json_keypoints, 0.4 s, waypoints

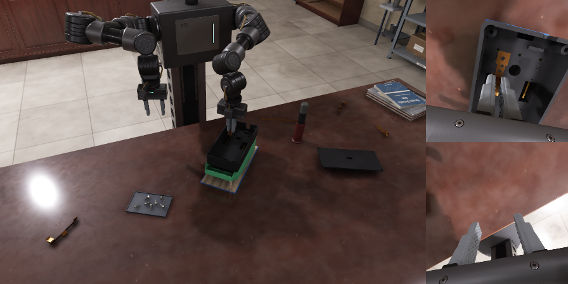R 452 -298 182, 0 1 -100, -34 -94 -1, 50. L 602 -25 129, 0 0 -100, 70 71 0, 7. Base. Camera 1543 -465 922, -72 27 -64, 36 93 0
{"right": {"points": [451.7, -299.0, 301.9, 463.7, -265.4, 182.2, 440.0, -331.1, 181.7]}, "left": {"points": [601.9, -24.4, 249.3, 611.4, -15.0, 129.3, 592.2, -34.4, 129.3]}, "base": [0.0, 0.0, 0.000]}

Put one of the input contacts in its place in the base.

{"left": {"points": [596.9, -26.4, 239.9, 603.8, -19.6, 119.9, 589.7, -33.8, 119.9]}}
